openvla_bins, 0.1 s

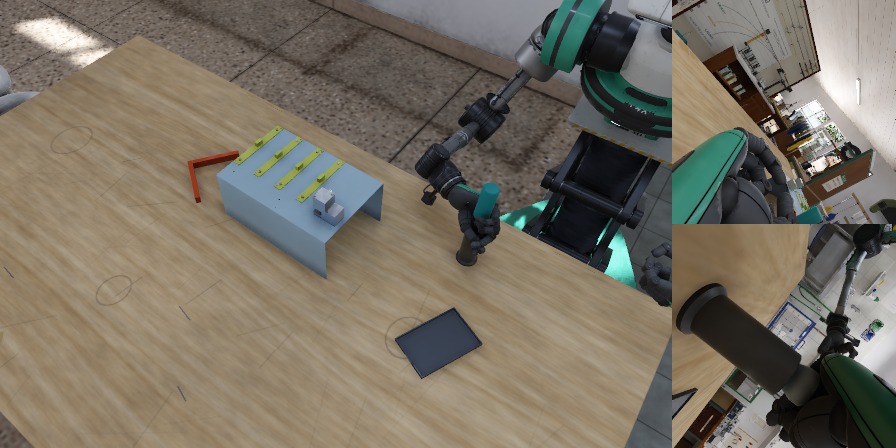R 287 51 1102, -12 84 -53, 99 16 3, 0, tips 15 54 119, 22 42 122, 4 35 117, -9 39 72, -22 38 69. L 534 50 937, -71 -66 25, 69 -57 45, 2, tips 17 -35 106, 19 -59 107, 6 -44 74, -10 -40 66, -21 -39 60. Base. Camera 1013, -1 -62 -78

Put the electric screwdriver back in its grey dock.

128 128 128 128 128 128 0 125 113 135 132 145 134 129 141 133 128 129 137 128 127 132 128 128 128 128 128 128 4 128 128 128 128 128 128 128 128 128 128 128 128 128 128 128 128 128 128
